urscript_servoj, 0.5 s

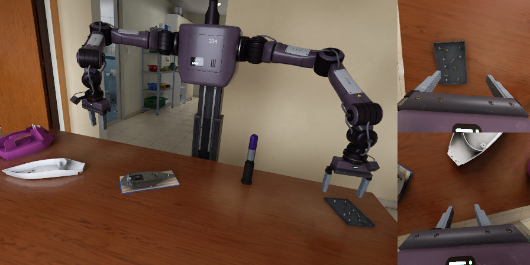R joints 98 64 -118 98 -81 3 -50, 402 -381 173, -19 -7 -98, -12 -99 10, 50. L joints 76 77 -111 65 -57 12 -91, 377 613 81, 0 -1 -100, 13 -99 1, 110. Torso joints 802. Base. Camera 1187 269 493, -92 -23 -32, -27 96 8
servoj([1.7079, 1.1206, -2.0539, 1.7164, -1.4072, 0.0533, -0.8656]) # right
rq_move(140) # right
servoj([1.3216, 1.3524, -1.9394, 1.1281, -0.9867, 0.2065, -1.5903]) # left
rq_move(1) # left
set_torso([0.802])
set_base([0.000, 0.000, 0.0000])

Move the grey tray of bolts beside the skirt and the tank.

rq_move(139) # right
servoj([1.1878, 1.2418, -1.9432, 0.8800, -0.8895, 0.3398, -1.5095]) # left
rq_move(0) # left
set_base([0.000, 0.000, 0.0002])
